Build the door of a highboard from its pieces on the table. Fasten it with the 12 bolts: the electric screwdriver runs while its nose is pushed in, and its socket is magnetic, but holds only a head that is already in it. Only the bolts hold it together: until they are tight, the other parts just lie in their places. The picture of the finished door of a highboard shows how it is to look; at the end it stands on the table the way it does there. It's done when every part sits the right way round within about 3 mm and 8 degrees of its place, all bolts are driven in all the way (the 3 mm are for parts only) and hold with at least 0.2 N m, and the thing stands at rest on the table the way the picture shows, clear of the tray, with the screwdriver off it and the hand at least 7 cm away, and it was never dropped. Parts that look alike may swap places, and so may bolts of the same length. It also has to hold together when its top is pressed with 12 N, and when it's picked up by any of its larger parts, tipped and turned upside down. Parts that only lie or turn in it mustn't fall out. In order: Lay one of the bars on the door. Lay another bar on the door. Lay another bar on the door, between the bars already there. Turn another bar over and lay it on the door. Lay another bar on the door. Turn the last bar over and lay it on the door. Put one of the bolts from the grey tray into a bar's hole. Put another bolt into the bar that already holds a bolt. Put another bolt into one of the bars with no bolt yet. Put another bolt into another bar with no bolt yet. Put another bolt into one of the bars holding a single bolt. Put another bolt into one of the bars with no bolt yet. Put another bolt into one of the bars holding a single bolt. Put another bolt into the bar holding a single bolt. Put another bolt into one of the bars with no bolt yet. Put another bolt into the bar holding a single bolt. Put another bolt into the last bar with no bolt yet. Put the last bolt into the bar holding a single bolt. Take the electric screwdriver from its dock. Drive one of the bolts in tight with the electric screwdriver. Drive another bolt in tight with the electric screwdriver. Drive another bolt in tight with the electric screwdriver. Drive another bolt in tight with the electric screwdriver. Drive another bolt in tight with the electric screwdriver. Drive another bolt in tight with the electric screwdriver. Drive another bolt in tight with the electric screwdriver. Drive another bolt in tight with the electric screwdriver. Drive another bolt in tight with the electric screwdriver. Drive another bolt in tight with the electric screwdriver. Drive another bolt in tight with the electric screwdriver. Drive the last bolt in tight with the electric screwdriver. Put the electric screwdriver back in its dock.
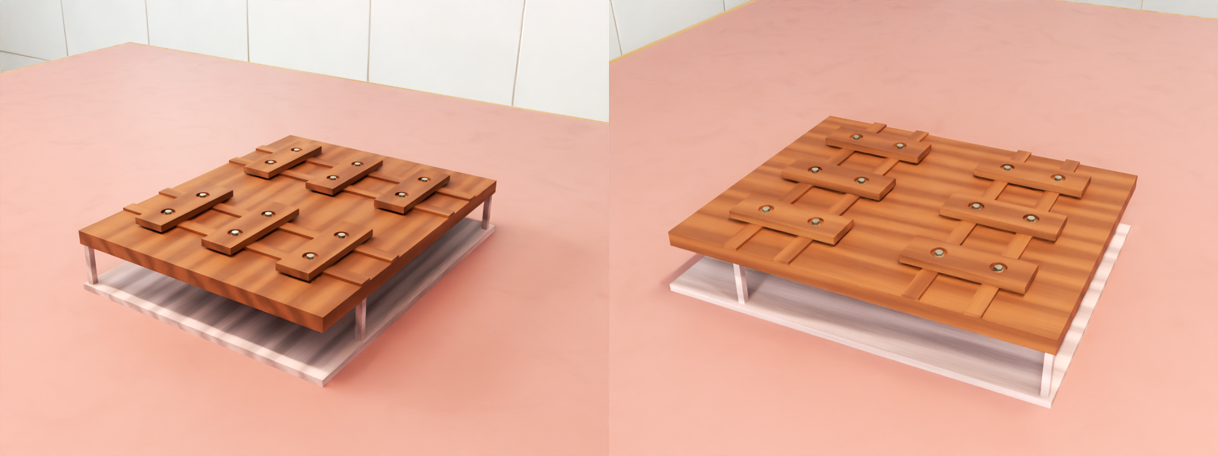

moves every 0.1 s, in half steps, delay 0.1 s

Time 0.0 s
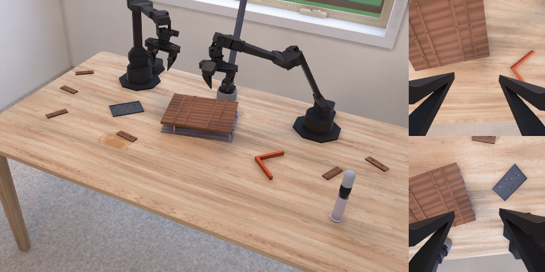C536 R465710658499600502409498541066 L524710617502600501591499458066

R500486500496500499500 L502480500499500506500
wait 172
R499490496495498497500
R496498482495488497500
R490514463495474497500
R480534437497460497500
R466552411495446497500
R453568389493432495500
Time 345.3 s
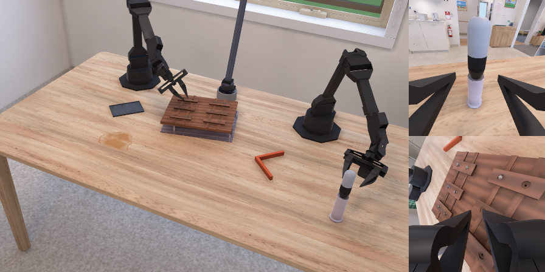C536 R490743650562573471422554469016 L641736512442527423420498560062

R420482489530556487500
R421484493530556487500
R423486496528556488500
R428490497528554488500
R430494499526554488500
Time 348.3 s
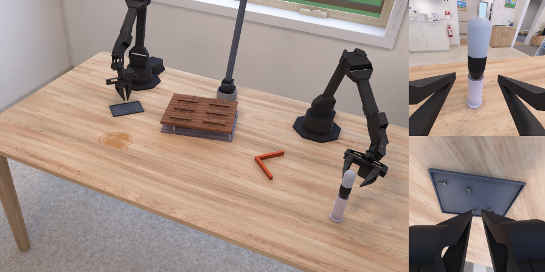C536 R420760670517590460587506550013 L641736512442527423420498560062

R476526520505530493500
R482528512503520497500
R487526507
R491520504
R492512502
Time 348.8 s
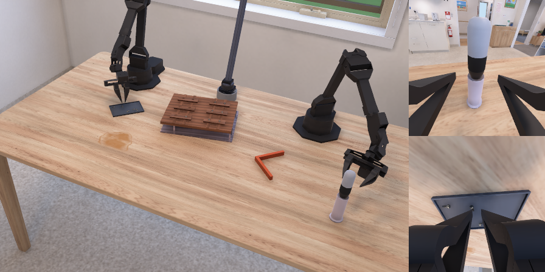C536 R416765674513591461595500531013 L641736512442527423420498560062

hold
hold
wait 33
R496498499
R494490493496500501500
R495482489
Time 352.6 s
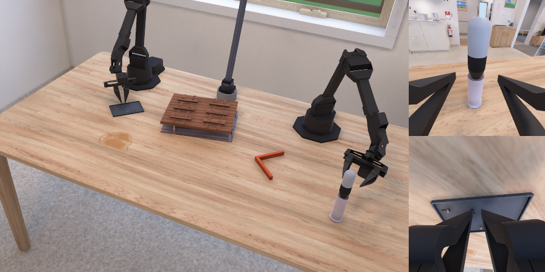C536 R415767674513591461595499530013 L641736512442527423420498560062

R495474487494498501500
R493466485495494503500
R490462484493484508500
R491464486496472511500
R493470485497458515500
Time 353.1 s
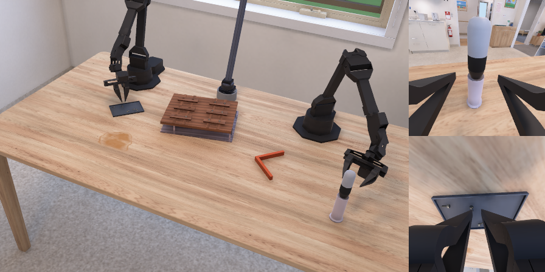C536 R416764674515591462593500536013 L641736512442527423420498560062

R495478485500446516500
R497484484502438518500
R497490486504436518500
R499490486502434518500
R499490486501432516500
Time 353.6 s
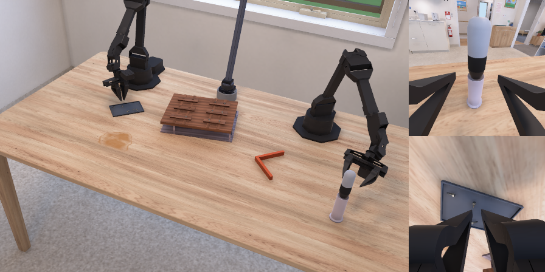C536 R416762673518594470576506565013 L641736512442527423420498560062

R499490486501432514500
R499490486501432514500
R499490484501432514500
R499490484501430514500
R499490484501430512500
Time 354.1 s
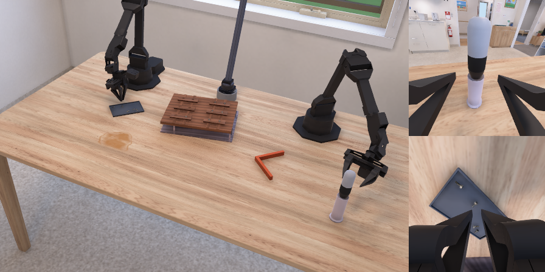C536 R416762673520597483533510594013 L641736512442527423420498560062

R499490484503432512500
R500490484502432510500
R500490484502432510500
R501490485502430508500
R501490485502430508500
